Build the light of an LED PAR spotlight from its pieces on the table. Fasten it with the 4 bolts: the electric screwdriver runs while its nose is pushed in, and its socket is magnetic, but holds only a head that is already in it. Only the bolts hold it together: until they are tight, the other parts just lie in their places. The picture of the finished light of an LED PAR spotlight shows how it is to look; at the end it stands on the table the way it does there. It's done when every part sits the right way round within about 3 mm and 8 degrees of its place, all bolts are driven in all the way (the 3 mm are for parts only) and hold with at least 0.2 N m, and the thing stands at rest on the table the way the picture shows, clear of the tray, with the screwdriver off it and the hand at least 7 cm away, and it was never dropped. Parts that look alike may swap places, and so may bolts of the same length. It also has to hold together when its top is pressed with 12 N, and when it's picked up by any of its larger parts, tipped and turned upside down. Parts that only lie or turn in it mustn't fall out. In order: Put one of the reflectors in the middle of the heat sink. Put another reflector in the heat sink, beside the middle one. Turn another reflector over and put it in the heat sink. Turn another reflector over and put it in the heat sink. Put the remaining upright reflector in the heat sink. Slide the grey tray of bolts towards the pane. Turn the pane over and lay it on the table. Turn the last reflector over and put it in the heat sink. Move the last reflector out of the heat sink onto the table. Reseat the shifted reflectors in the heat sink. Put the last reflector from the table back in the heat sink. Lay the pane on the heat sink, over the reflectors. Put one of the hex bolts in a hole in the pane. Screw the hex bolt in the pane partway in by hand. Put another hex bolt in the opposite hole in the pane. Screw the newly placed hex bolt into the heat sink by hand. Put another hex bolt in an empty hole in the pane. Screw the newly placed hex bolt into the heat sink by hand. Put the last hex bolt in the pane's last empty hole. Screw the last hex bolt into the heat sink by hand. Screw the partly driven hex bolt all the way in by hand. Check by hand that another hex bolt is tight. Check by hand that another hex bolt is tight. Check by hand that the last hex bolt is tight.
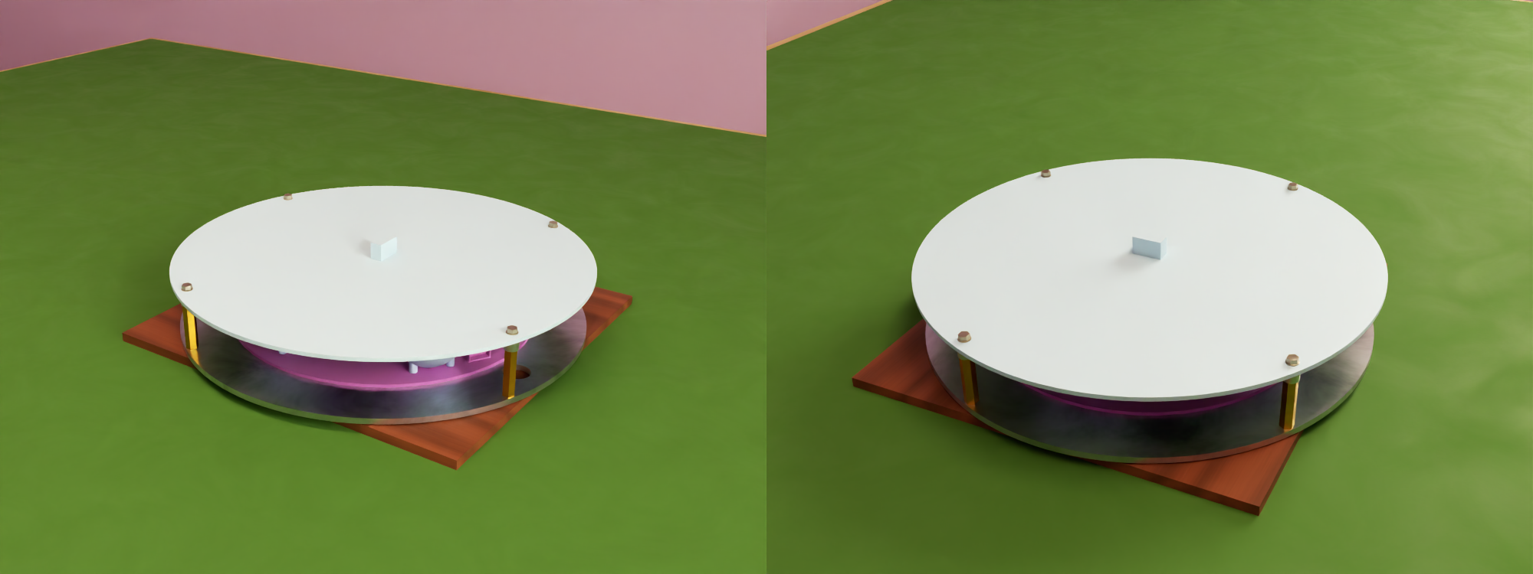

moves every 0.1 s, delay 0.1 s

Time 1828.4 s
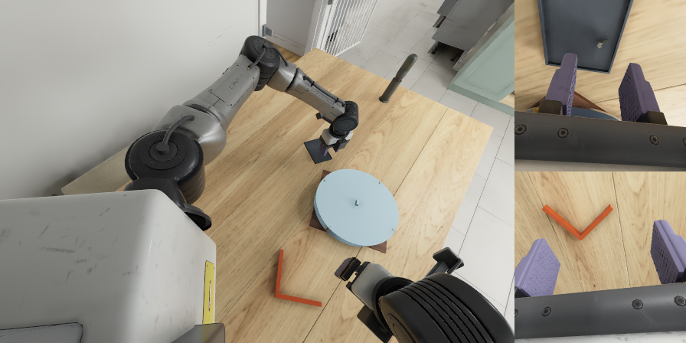C560 R550605246513598512570500428094e568577165 L573662367500600501596500529050e500578376

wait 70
L500500500500501500500
L500499500501506500500e501496500
L500498500503512499500
L500497501505519499500
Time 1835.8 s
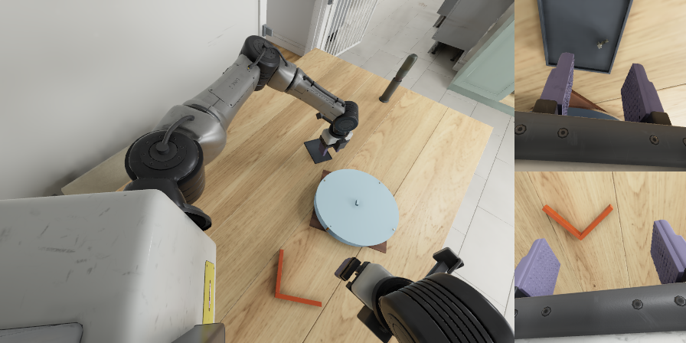C560 R550605246513598512570500428094e568577165 L572661367500600502597500524050e501577376

L499496502507524499500
L500495501507528499500
L500494501508529499500
L500495501508529500500
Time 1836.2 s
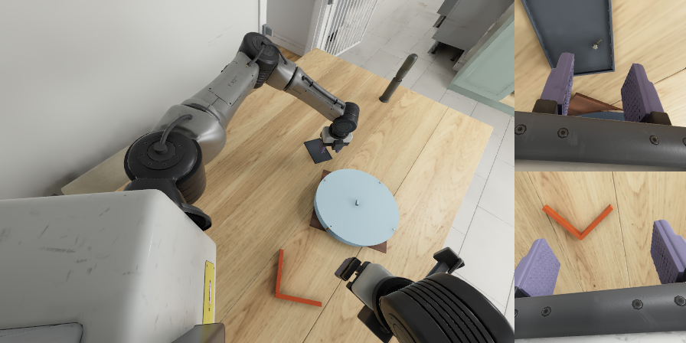C560 R550604246513598512570500428094e568577165 L573660367504599511599497489050e499576377

L500495501508530500500e497494502
L500495501508530500500
L500494501509529501474
L500494501509528502500
